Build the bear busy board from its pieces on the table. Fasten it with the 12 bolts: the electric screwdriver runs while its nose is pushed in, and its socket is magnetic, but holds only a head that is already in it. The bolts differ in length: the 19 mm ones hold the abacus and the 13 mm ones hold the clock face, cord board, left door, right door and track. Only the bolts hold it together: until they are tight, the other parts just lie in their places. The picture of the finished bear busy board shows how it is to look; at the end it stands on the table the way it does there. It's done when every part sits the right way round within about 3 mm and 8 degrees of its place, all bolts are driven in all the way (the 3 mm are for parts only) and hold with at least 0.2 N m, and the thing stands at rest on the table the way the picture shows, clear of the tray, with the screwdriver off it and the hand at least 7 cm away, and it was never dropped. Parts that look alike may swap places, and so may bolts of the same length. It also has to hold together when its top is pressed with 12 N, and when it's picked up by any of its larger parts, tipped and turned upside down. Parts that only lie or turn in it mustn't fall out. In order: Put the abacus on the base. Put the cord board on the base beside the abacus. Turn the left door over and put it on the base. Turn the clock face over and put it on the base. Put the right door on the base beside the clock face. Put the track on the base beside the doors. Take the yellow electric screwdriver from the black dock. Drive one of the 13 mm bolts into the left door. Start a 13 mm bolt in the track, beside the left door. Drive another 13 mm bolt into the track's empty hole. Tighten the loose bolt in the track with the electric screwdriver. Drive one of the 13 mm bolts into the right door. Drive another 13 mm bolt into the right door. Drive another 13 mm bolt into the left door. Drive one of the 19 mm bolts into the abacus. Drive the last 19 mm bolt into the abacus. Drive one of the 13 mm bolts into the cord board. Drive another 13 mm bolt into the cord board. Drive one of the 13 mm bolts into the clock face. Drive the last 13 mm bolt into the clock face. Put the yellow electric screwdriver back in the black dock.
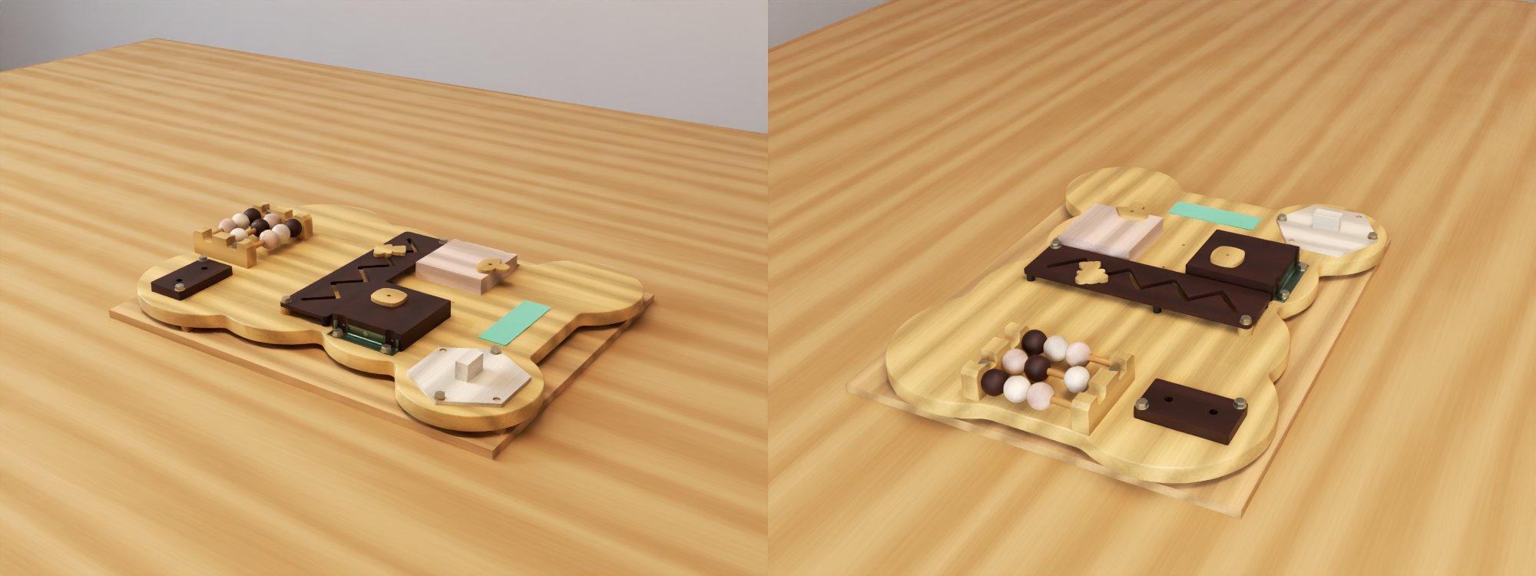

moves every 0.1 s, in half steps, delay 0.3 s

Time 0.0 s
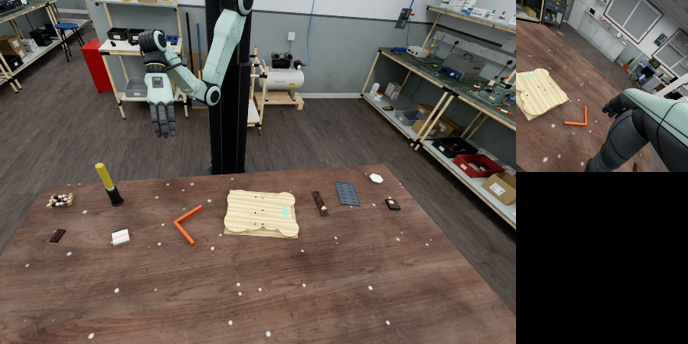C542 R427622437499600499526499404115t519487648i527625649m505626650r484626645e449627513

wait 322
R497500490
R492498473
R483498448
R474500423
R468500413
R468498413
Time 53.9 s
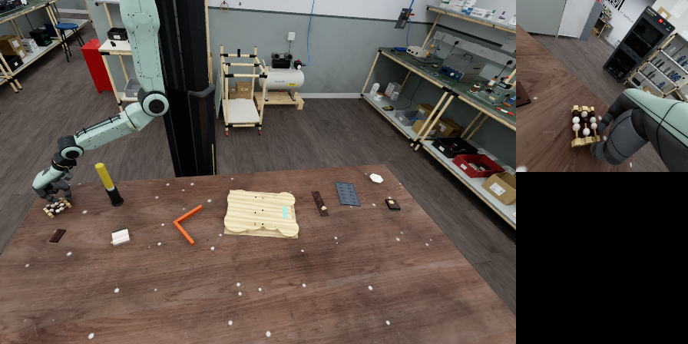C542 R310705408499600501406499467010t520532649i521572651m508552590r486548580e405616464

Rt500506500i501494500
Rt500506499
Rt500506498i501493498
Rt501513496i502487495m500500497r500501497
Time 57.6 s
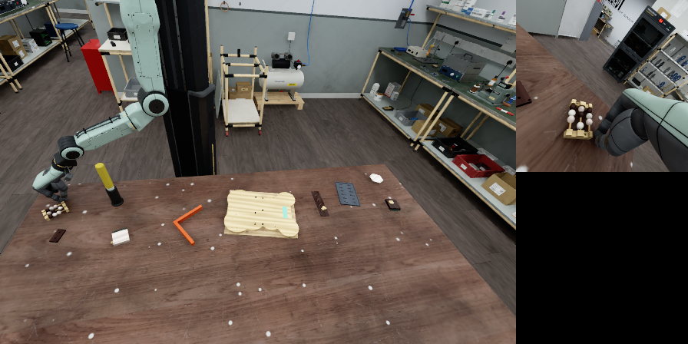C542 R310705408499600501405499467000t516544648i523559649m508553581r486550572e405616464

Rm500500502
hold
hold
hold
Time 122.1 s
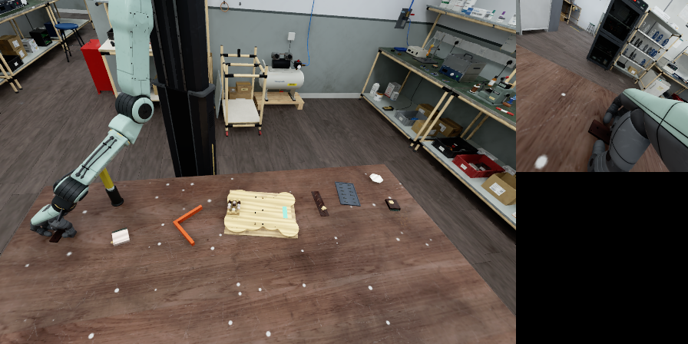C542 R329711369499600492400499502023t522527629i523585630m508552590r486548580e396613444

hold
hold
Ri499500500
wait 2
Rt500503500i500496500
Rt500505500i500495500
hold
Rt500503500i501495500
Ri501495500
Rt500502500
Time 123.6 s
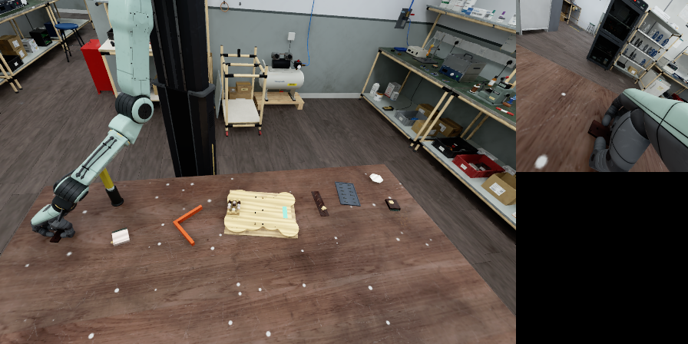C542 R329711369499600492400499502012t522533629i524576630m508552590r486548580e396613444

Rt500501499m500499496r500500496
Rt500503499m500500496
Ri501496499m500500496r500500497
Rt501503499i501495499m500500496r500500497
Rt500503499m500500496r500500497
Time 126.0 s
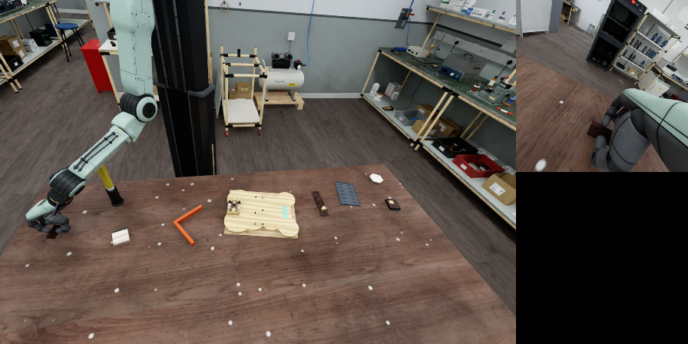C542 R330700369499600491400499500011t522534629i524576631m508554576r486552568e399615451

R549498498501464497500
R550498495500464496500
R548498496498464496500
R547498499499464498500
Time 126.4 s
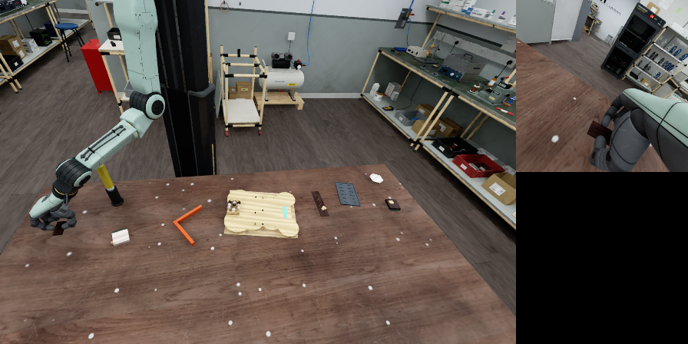C542 R340697369502600493403500475011t522534629i524576631m508554576r486552568e404616459

R549500498501462497500
R548500496500462496500
R548498496500464496500
R548498496500464496500
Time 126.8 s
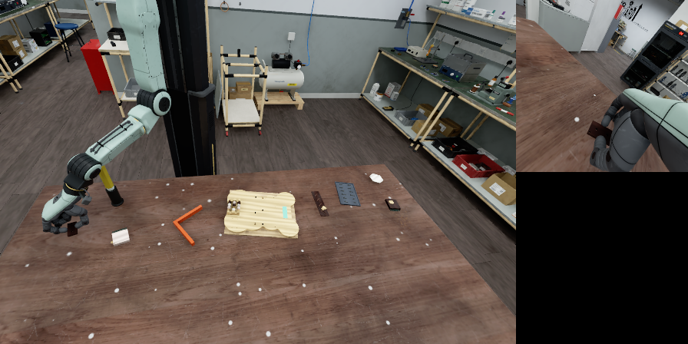C542 R351696368505600495414502449011t522534629i524576631m508554576r486552568e407616466

R549498498500464496500
R547500499501464497500
R549498498501462497500
R551498497500462496500
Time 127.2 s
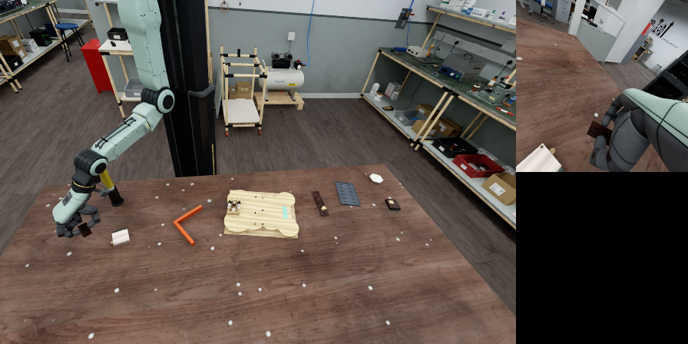C542 R362696367509600497432504427011t522534629i524576631m508554576r486552568e409616470

R548498496500464496500
R545498496500464496500i501495497
R548498496502464495500
R551498497502464495500
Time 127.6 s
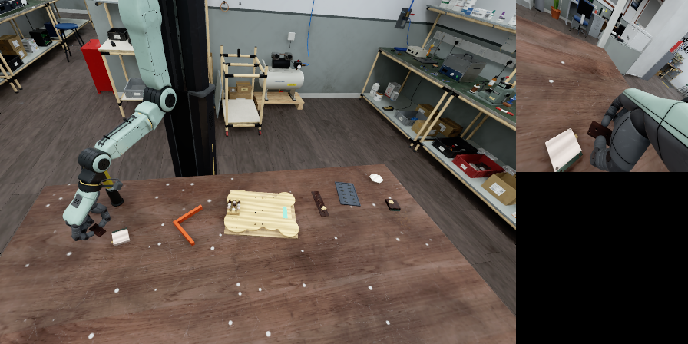C542 R373695367510599501456505411011t522534629i524576631m508554576r486552568e410616472

R558500502500464496500
R567500509498464496500
R574500514499462498500
R579500516501462497500
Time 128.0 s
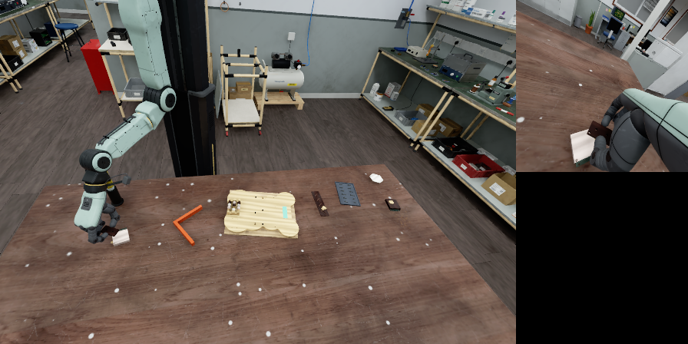C542 R384695366511599504482506402011t522534629i524576630m508554576r486552568e409616471

R582502516500464496500i500495498
R582502516498464496500
R580500517500464496500
R580498517500462496500i501495498
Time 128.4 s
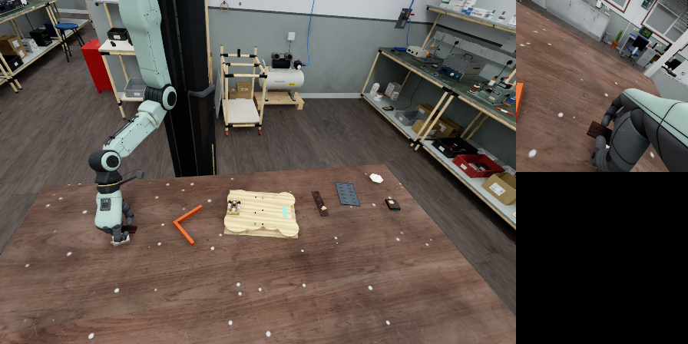C542 R401695369510599507511506401011t522534629i524576630m508554576r486552568e409616475

R579498516498462496500
R579498516500464496500
R580500517501464497500
R582502516500464496500
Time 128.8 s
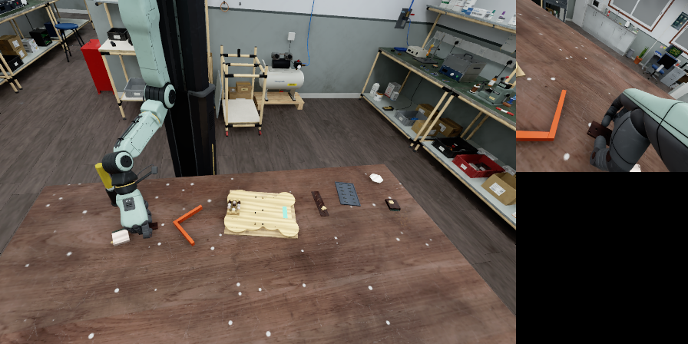C542 R419695373509599509539505408011t522534629i524576630m508554576r486552568e408616476

R583502518500464496500
R583500518500464496500
R582500516498462496500
R579500516499462498500
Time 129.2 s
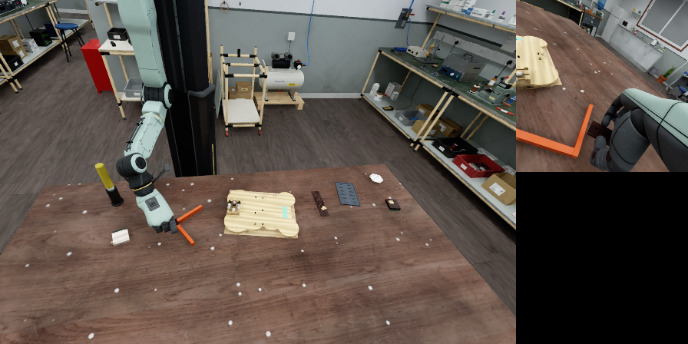C542 R437695376507599510563504422011t522534629i524576630m508554576r486552568e406616473

R581500519501464497500
R583500518500464496500
R581502519501464497500
R583502518501464497500
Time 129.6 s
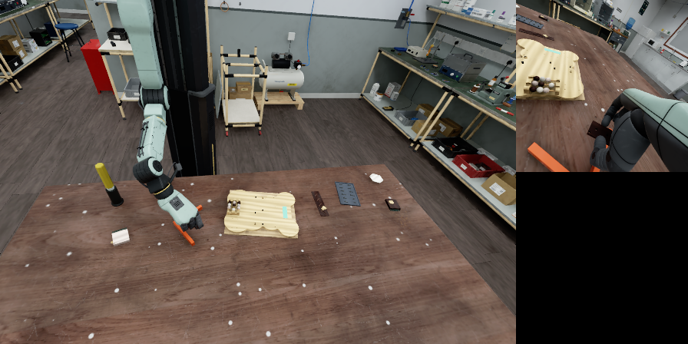C542 R455695380504599511583502444011t522534629i524576630m508554576r486552568e406616467

R582500516500464496500
R579498518501464497500
R577498519501464497500
R571502518501466497500
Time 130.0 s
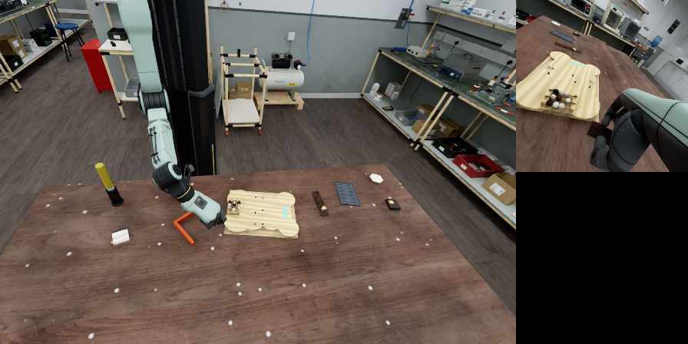C542 R473695384502599511595501469011t522534629i524576630m508554576r486552568e410616457

R552514512501476497500
R531526506501486497500
R513534502
R504534500
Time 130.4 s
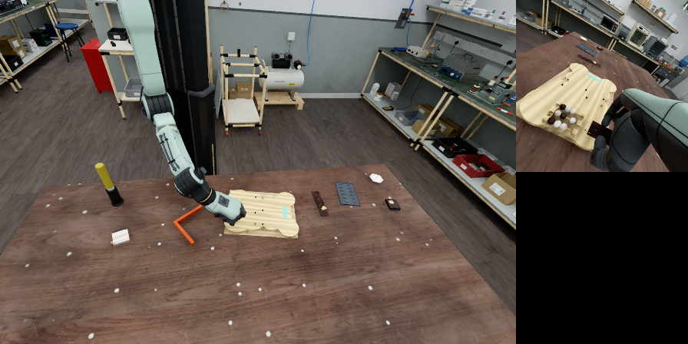C542 R489696388500599511600500495011t522534629i524576630m508554576r486552568e417614448

R500522500
hold
hold
hold
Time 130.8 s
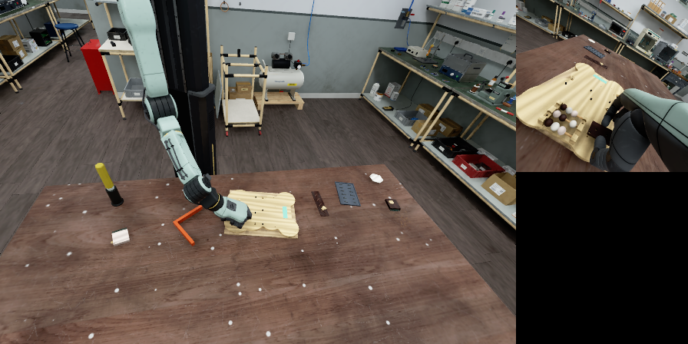C542 R492703389501599511600500499011t522534629i524576630m508554576r486552568e420613444

R498500501
hold
hold
hold
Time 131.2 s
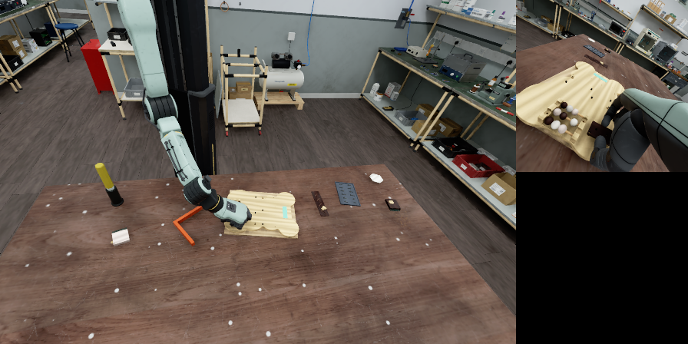C542 R492703388501599511600499499011t522534629i524576630m508554576r486552568e419613444

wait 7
R500502500503500501500
R501506497508500502500
R503508496514502504500
R501510497515502503500
R498508496513500502500
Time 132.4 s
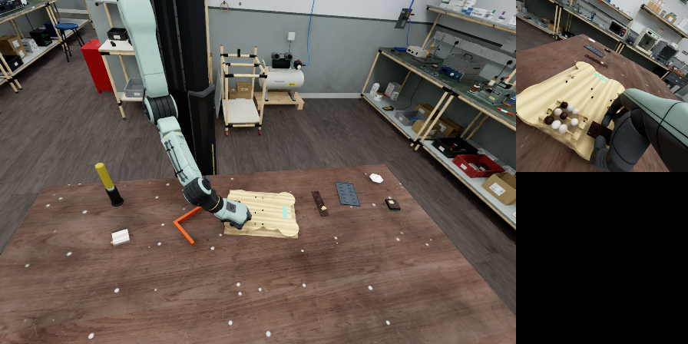C542 R492704388500599514600500499011t522534629i524576630m508554576r486552568e421613442

R499504498
R500504500
R499502498
R501502497
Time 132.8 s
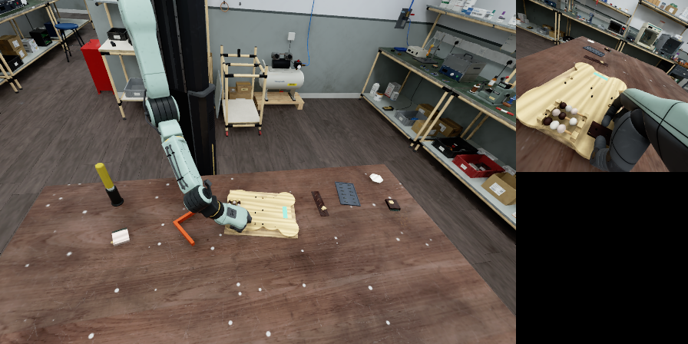C542 R492706388498597523600502498011t522535629i524576630m508554576r486552568e424611436

R503502496t499503498
R504502498
R504502500
hold
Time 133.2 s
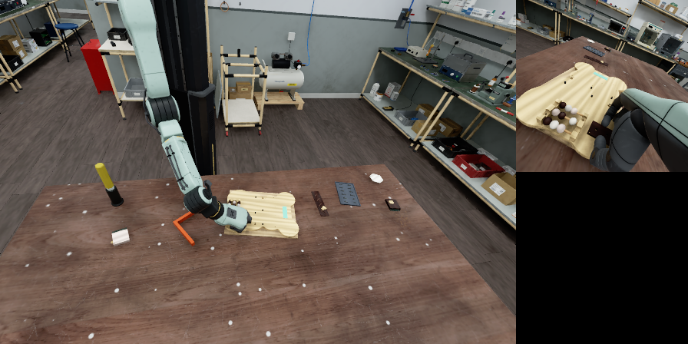C542 R492706388498597523600502498011t523534629i524576630m508554576r486552568e424610436

R504502503
R502502504
R499504503
R498504501
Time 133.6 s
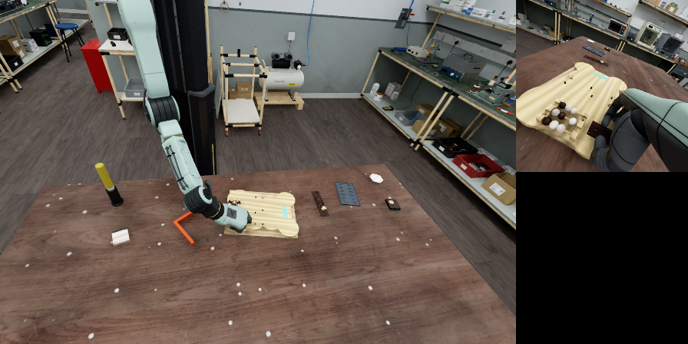C542 R492706388498597522600502498011t523534629i524576630m508554576r486552568e424610436

R499504498t501504499i501495499
hold
R501504497
R502506499i500495498
